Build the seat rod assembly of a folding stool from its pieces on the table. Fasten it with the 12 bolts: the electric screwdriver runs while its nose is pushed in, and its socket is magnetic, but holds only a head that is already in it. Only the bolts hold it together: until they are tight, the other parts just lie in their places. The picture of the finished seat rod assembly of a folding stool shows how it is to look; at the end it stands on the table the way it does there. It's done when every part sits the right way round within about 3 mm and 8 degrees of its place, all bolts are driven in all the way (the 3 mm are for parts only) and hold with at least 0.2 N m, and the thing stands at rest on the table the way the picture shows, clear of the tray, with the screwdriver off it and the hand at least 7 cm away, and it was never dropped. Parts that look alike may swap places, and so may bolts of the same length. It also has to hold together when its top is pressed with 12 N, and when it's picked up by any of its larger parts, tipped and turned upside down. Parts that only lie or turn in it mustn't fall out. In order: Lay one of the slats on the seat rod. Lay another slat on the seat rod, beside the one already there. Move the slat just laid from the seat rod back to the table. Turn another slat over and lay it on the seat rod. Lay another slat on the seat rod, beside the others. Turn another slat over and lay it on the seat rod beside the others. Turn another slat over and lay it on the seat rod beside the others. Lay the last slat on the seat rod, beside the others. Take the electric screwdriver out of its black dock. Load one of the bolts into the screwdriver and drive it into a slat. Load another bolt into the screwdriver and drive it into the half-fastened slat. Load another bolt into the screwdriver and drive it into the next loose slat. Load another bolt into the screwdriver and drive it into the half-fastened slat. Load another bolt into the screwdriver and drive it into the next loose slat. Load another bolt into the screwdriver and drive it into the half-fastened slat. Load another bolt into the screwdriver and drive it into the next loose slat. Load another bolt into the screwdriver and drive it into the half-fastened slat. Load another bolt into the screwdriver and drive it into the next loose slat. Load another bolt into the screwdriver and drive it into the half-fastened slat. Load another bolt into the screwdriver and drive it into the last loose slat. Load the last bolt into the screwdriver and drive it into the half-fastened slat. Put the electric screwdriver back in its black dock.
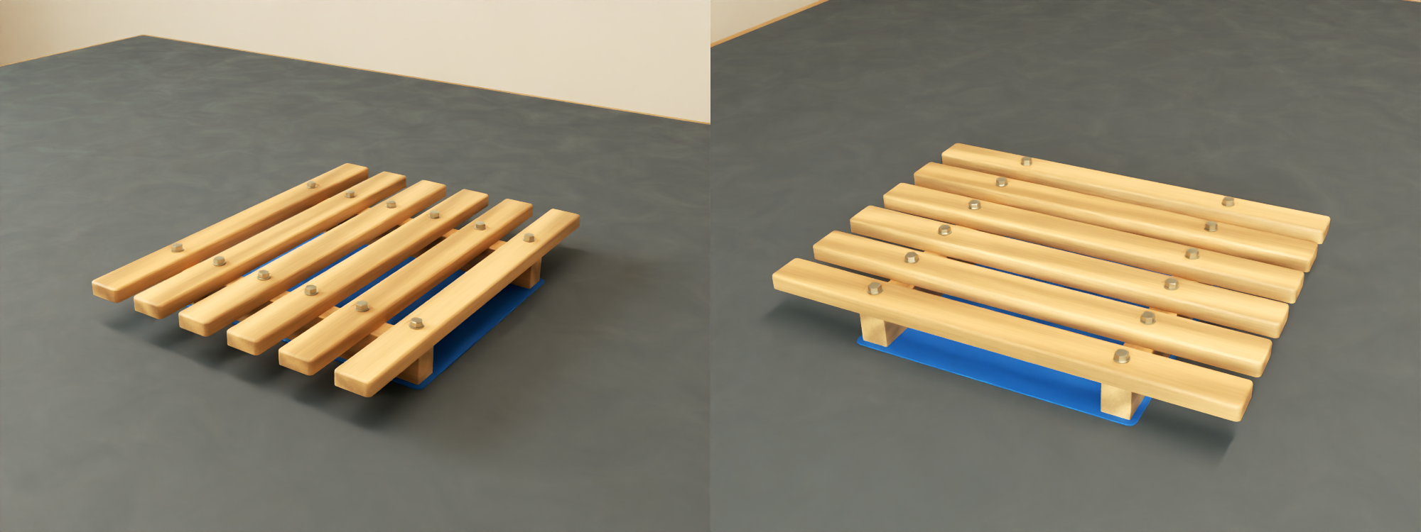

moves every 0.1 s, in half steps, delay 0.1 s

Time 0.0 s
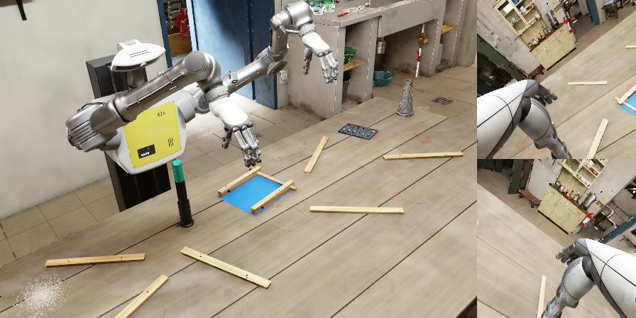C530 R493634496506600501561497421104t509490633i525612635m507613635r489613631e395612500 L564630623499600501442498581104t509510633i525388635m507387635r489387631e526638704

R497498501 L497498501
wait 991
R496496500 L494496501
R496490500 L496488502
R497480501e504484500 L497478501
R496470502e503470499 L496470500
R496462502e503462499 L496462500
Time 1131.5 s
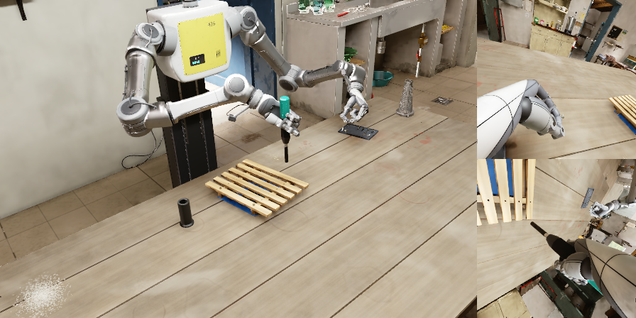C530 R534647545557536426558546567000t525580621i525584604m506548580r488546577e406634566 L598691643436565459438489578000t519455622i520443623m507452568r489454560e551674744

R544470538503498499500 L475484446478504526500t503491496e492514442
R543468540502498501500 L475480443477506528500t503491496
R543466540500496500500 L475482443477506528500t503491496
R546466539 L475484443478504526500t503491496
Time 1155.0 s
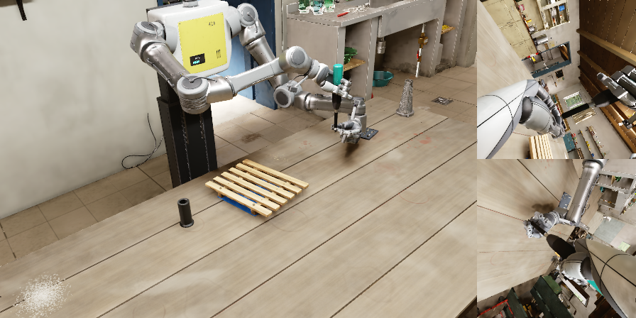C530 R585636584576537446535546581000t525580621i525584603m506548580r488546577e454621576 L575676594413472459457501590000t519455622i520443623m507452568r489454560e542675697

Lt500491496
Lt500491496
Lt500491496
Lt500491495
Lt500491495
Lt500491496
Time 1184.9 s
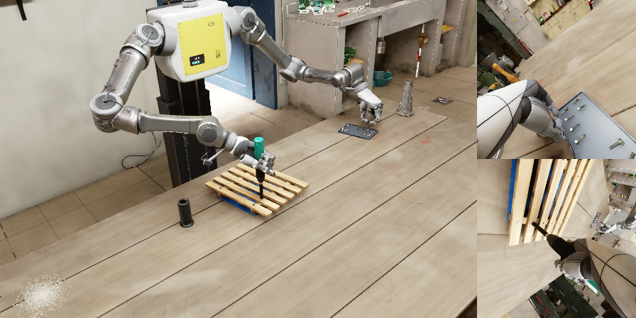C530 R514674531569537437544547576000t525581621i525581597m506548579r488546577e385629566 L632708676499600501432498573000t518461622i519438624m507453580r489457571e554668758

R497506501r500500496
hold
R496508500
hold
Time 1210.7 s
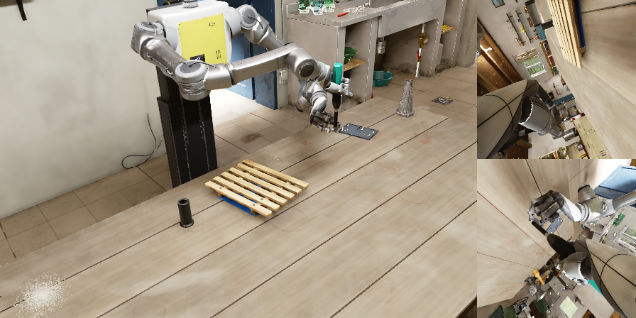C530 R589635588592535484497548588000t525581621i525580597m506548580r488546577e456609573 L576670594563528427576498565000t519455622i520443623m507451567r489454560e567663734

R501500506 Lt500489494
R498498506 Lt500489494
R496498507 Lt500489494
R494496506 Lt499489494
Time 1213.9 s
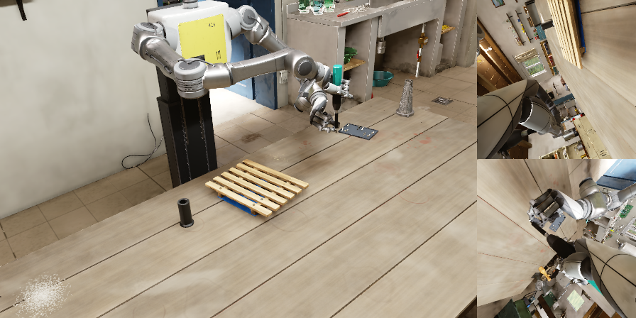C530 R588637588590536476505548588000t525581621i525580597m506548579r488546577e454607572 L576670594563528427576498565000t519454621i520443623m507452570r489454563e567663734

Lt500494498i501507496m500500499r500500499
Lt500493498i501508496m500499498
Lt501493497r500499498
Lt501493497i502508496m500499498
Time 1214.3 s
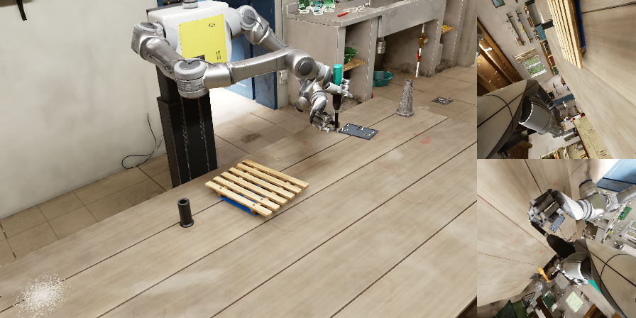C530 R589636588590536477503548588000t525581621i525580597m506548579r488546577e455607572 L576670594563528427576498565000t519453621i520444623m507452571r489455563e567663734

Lt500497499i501505498
Lt500497499i501504498m500501502r500501501
Lt500496499i500505498r500501502
Lt500495498i501506497
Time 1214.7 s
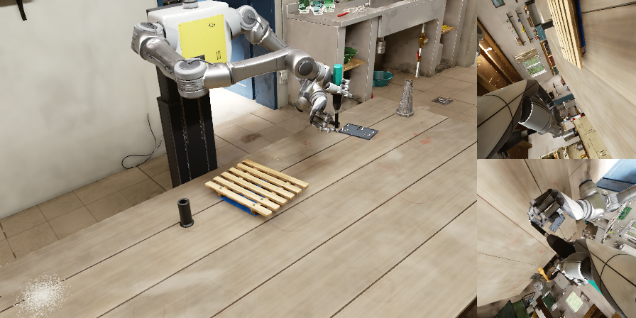C530 R589636588590536477503548588000t525581621i525580597m506548579r488546577e455607572 L576670594563528427576498565000t519453622i520444624m507452569r489454562e567663734

hold
Lt500494497i501508496
Lt500493497m500499499r500500499
Lt501492497i502509495m500499498r500499498
Lt501491497
Lt501491497m500500498r499499498
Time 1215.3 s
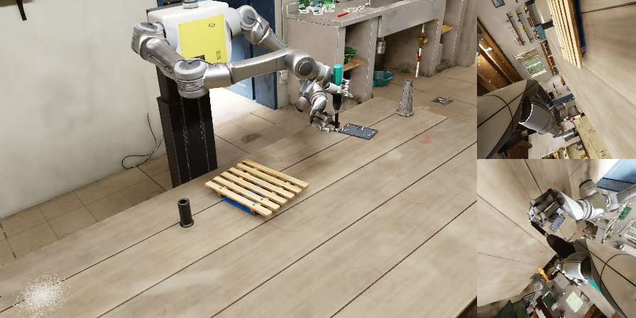C530 R589636588590536477503548588000t525581621i525580597m506548579r488546577e455607572 L576670594563528427576498565000t519453622i520444624m507452570r489455562e567663734

Lt500495498i500506497
Lt500497499i500505498m500500501r500501501
Lm500501503r500501503
Lt500496498
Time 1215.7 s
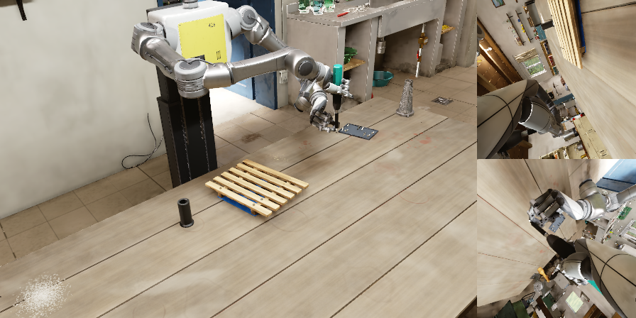C530 R589636588590536477503548588000t525581621i525580597m506548579r488546577e455607572 L576670594563528427576498565000t519453622i519444624m507452569r489454561e567663734

Lt500495498i501506497
Lt500494498i501507497
Lt501493498i502508496r500500499
Lt501492497i502509495m500499499
Lt501491496i502510494m500499498r500499498
Lt501491496r500499498
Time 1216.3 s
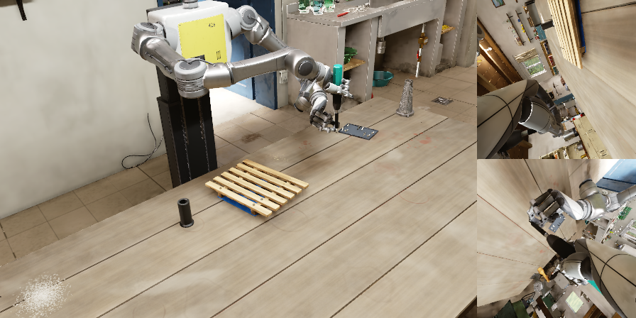C530 R589636588590536477503548588000t525581621i525580597m506548579r488546577e455607572 L576670594563528427576498565000t519453622i520444624m507453571r489455563e567663734

Lt501495498i501507497
Lt500496499i501505498m499500501r500501501
Lm499501502r500501503
Lm500501503
L497498501m500501503r500501503
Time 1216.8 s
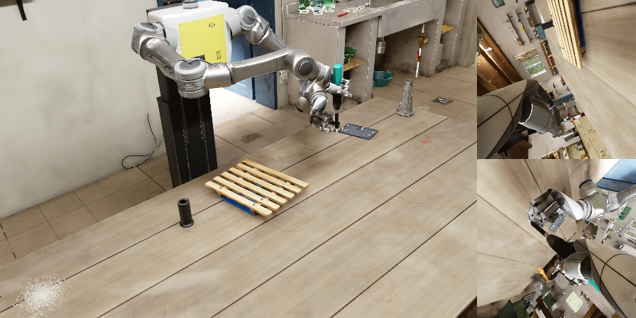C530 R589636588590536477503548588000t525581621i525580597m506548579r488546577e455607572 L576670594563528427576498565000t519453622i520443624m507453571r489455563e567663734

Lt500496498m500500503
Li501506497
Lt501495498i501507497m500499500
Lt500493497i501508495m500499498r500499499
Lt501490496i502511494m500500497r500499497
Lt501490496m500500497
Lt501493497i501507496m500500497r500499497
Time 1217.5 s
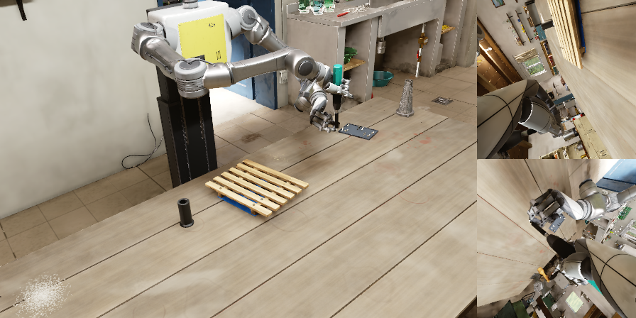C530 R589636588590536477503548588000t525581621i525580597m506548579r488546577e455607572 L576670594563528427576498565000t519453622i520444624m507452572r489455564e567663734

Lt500496498i498505497m500499500r500500499
Li499505497m500500502r500501501
Lt501492497i501509495m500500502
Lt501491497i502510495m500500499r501500500
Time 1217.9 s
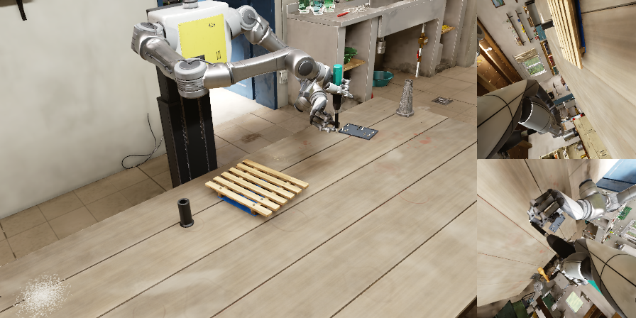C530 R589636588590536477503548588000t525581621i525580597m506548579r488546577e455607572 L576670594563528427576498565000t519453622i519444624m507452570r489454562e567663734

Lt501491497i502509495r500499499
Lt500495498i501505497m500500499
Lt500496498m500500501r500500501
Li500505498m500500503r500501502
Lt500494498i501507497
Lt501493497i502508496m500500501
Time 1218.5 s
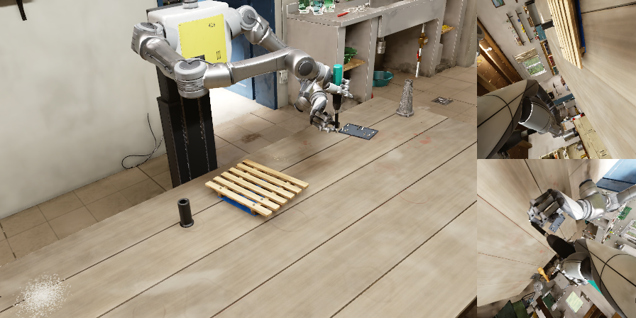C530 R589636588590536477503548588000t525581621i525580597m506548579r488546577e455607572 L576670594563528427576498565000t519453622i519443624m507452571r489455564e567663734

Lt501493498m500500499r500499499
Lt501491497i502510495m500500498
Lt501492497i501509495m500500498r500499498
Lt501491496i501511494
Lt501491496i501510494m500499498r500500498
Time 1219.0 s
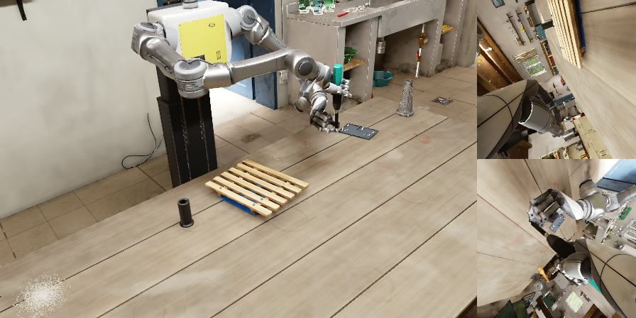C530 R589636588590536477503548588000t525581621i525580597m506548579r488546577e455607572 L576670594563528427576498565000t519453622i520444624m507452570r489454563e567663734

Lt501495498i501506497m500500499r500500499
Lt500496498m500500501r500501501
Lt500497499i501504498m500501503r500501503
Li500505498m500501504r500501504
Lt501495498i501506497
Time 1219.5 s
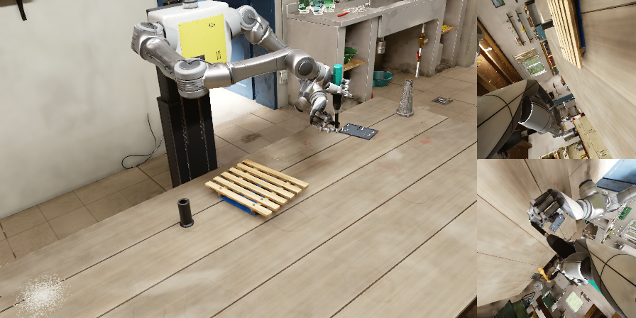C530 R589636588590536477503548588000t525581621i525580597m506548579r488546577e455607572 L576670594563528427576498565000t519453622i520444624m507452570r489455563e567663734

Li501507497m500500501r500500501
Lr500500499
Lt501491496i502510494m500499498r500499498
Lt501490496i502511494r500499497
Lt501490496m500499497
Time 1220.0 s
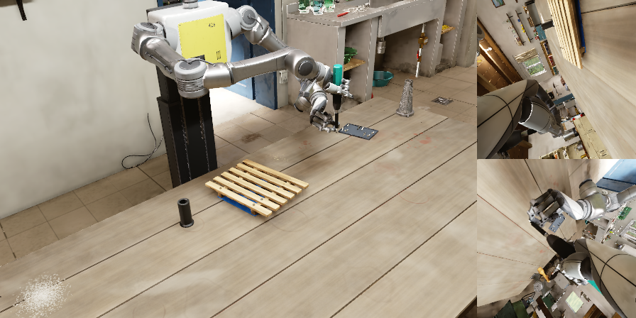C530 R589636588590536477503548588000t525581621i525580597m506548579r488546577e455607572 L576670594563528427576498565000t519453622i520444624m507453572r489455564e567663734

Lt501493497i502508496r500499498
Lt500495498i501505497m500500499r500501500
Lm500500502r500501502
Lt500496499i500505498m500501504r500501503
Lt500495498i501506497
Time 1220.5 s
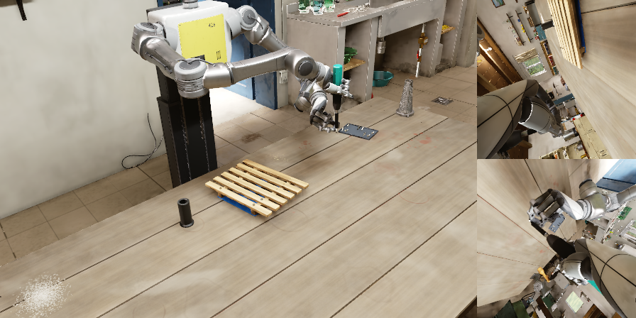C530 R589636588590536477503548588000t525581621i525580597m506548579r488546577e455607572 L576670594563528427576498565000t519453622i520444624m507452570r489455563e567663734

Lt500494498i501507497m500500501
Lt500495498
Lt501491496i502510494m500499499r500500499
Lt501490496i502511494m500499498r500499498
Lt501490496m500500497r500499497
Lt501493497i502508496m500500497
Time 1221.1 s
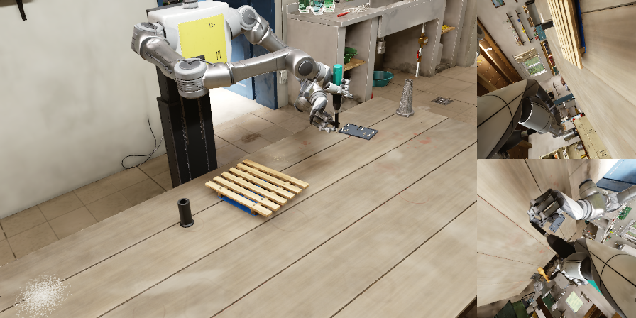C530 R589636588590536477503548588000t525581621i525580597m506548579r488546576e455607572 L576670594563528427576498565000t519453622i520444624m507452571r489454563e567663734

Lt500495498i501505497m499500500
Li501506497m499500502r500501502
Lt500496499i500505498m500501504r500501503
Lt500495498i501506497r500501503
Lm500500502
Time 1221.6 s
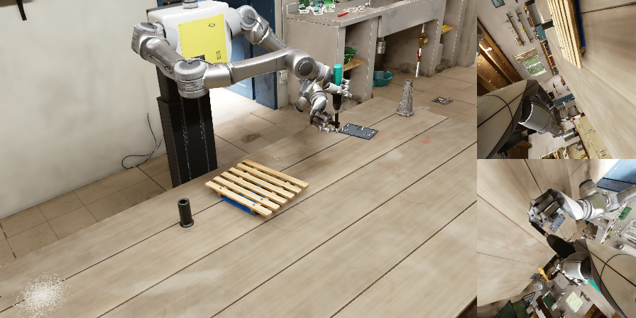C530 R589636588590536477503548588000t525581621i525580597m506548579r488546577e455607572 L576670594563528427576498565000t519453622i519444624m507453571r489455563e567663734

Lt500495498
Lt501494498i502508496
Lt501493497m500499499r500500499
Lt500494498m500499498r500499498
hold
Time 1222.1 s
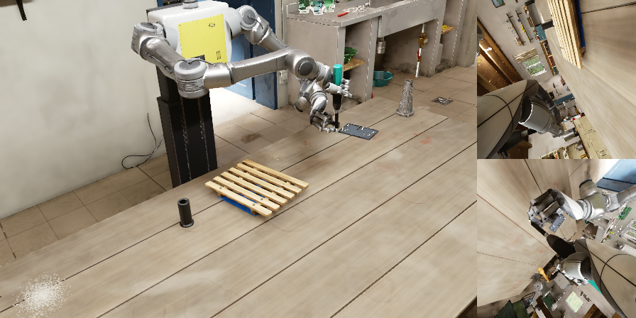C530 R589636588590536477503548588000t525581621i525580597m506548579r488546577e455607572 L576670594563528427576498565000t519453622i520444624m507453573r489455565e567663734

hold
hold
Lt500495498i500507497
Lt500495498
hold
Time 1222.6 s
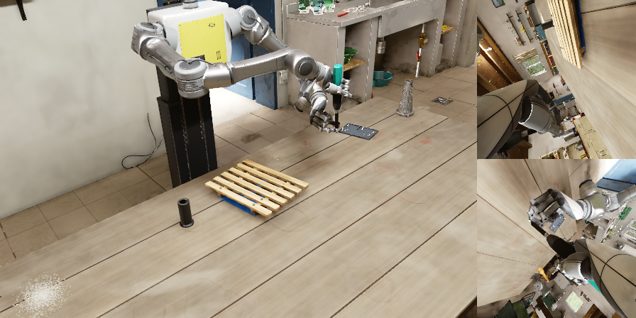C530 R589636588590536477503548588000t525581621i525580597m506548579r488546577e455607572 L576670594563528427576498565000t519453622i520444624m507452571r489454563e567663734

Lt501490496i502511494
Lt501490496m500500499r500500499
Lt501490496m500500498r500500498
Lt501490496r500499498
Lt501490496m500500498
Lt501490496
Lt501490496
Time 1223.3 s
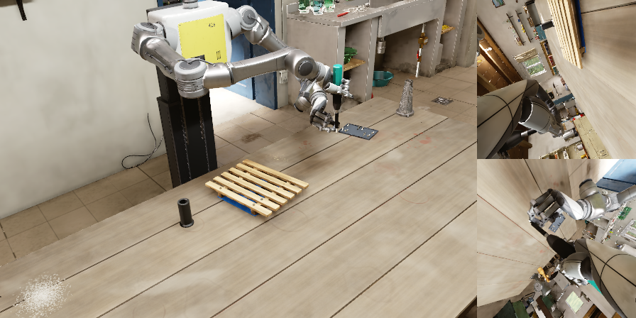C530 R589636588590536477503548588000t525581621i525580597m506548579r488546576e455607572 L576670594563528427576498565000t519453622i519444624m507452568r489453561e567663734

Lt501490496
Lt501490496r500500499
Lt501490496
Lt501493497i502507496r500501500
Lt500495498i501506497m500500502r500501502
L498500499t500497499i500504498r500502505
Lt499503500i499499499m500502509r500502509
L497502501t500504500i500497499m500501510r500502509
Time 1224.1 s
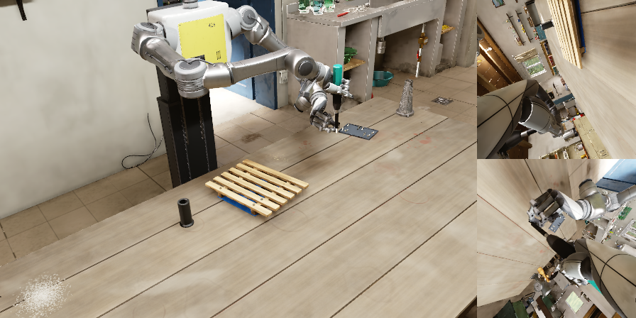C530 R589636588590536477503548588000t525581621i525580597m506548579r488546576e455607572 L576670594563528427576498565000t519453622i519444625m507452570r489455563e567663734

L496502502i500498499
L495500504t499507501i500496500
L493498503t499509500i499493500m499499502
Lt499507500
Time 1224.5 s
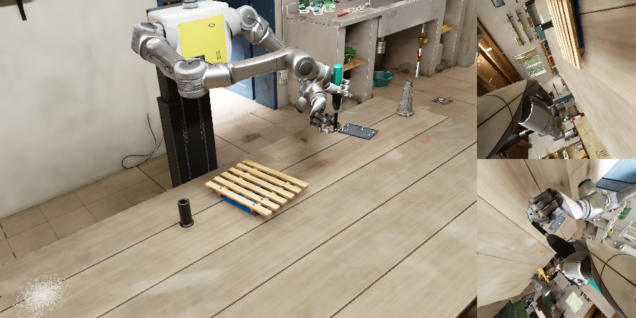C530 R589636588590536477503548588000t525581621i525580597m506548579r488546577e455607572 L576671594563528427576498565000t518459623i519439624m507453579r489457571e567663734

hold
hold
hold
R496496502500498500500
hold
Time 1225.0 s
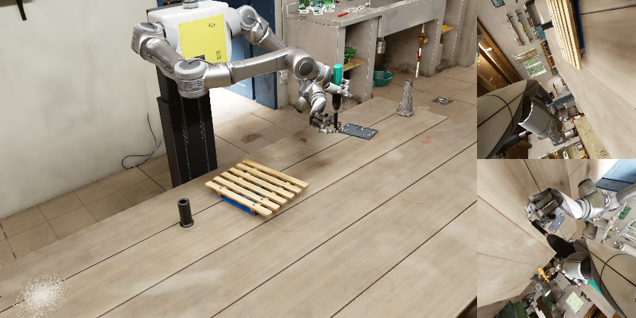C530 R589636588590537477503548588000t525581621i525580597m506548579r488546577e455607572 L575671594563528427576498565005t517464622i519434624m506452580r489457571e566664734

R494496501
hold
hold
hold
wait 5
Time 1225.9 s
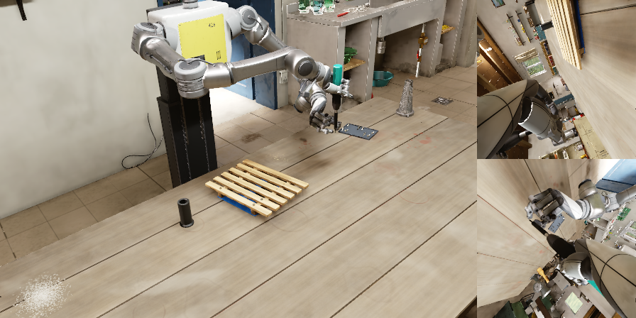C530 R589636588591536478502548588000t525581621i525580597m506548579r488546577e455607572 L575671594563528427576498565005t517464622i519434624m506452580r489457571e566664734

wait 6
R498494499 L494496506
R503492492 L485492516
R504490486 L477490533501498503500t500497500i500502500
R494492477500504500500 L479492551501490510500t500498499
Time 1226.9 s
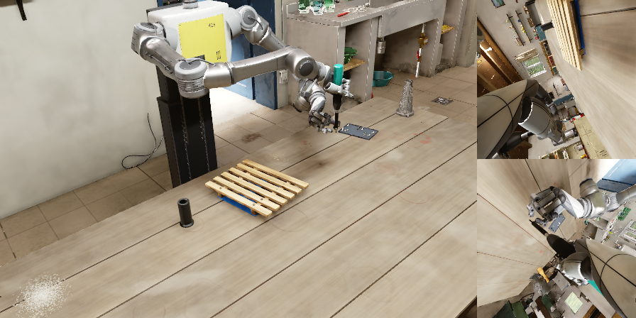C530 R589636587591536478502548588000t525581621i525580597m506548579r488546577e455607572 L574670596563528427576498565005t517464622i519434624m506452580r489457571e566664736

R476494470500506500500i500496497 L492498561499482516500t500495498i500505498m500501498r500500499
R451500476502508501500 L509504556499476521500t500492497i501508496m500500496r500500497
R433504483502510501500 L521508549499474523500t501491498i502509496m500500496
R424510485499510502500 L527512546498472525500t500493498m500500497r500500497
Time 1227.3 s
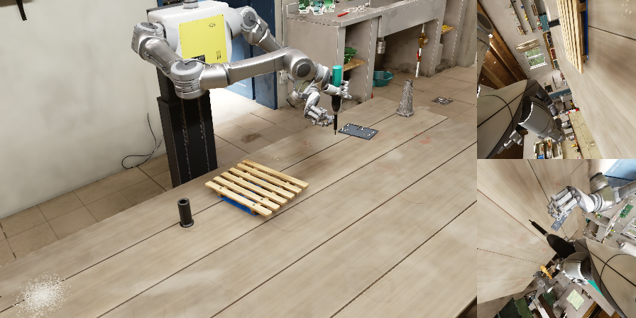C530 R585635582590536475506548588000t525581621i525580597m506548579r488546577e451607570 L574670608567535435568507573000t518460621i519439622m506453578r489457570e560668745

R424514485500508500500 L530512546498472525500t500496499i501504499m500500497r500500497
R425514487502508501500 L528512544499472523500t499505502i499496503m500501504r500500503
R427512488502510501500 L528512544499472523500m500501504
R427512488500510500500 L528512544498472525500
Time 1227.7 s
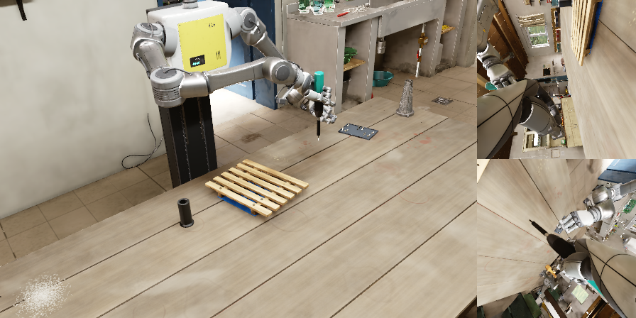C530 R571638578588536469511548587000t525581621i525580596m506548579r488546577e435610563 L580673617570546446552518583000t519455620i520443621m507453574r489457567e551674751

R428512487500510500500 L528512544498472525500m500499502
R426510486502510501500 L527514546501472524500
R425510487502510501500 L529514547501472524500
R427512488501508503500 L530512546499472523500
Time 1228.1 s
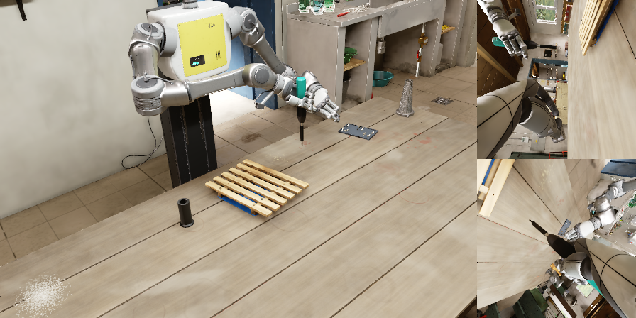C530 R553641574585536461519548586000t525581621i525580596m506548579r488546577e420615561 L588678629569561462527527592000t518460622i519438624m507454579r489457571e544677755

R429512488499508502500 L530512546499472523500
R428510487500510500500 L530514546501472524500
R424512485502510501500 L531514544500472526500
R424512482502510501500 L531512544498472525500
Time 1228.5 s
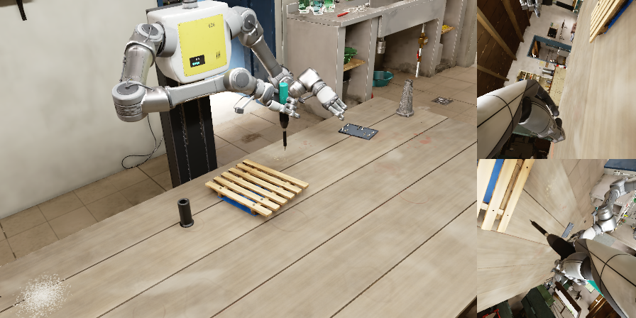C530 R538644571582536456525548584000t525581621i525580596m506548579r488546577e404619560 L595682640563574475503530595000t518460622i519438624m507453580r489457571e539680756

R427512484500510500500 L530512546499472523500
R428514487500510500500 L532512547501472524500
R428514487502510501500 L534512548501472524500
R429512488502510501500 L534514548501472524500
